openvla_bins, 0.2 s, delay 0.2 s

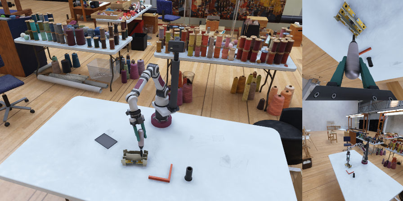R -55 222 1347, 23 94 24, 81 -32 48, 36. Camera 1174, 0 -84 -55

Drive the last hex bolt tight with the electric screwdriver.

128 137 134 128 128 128 0
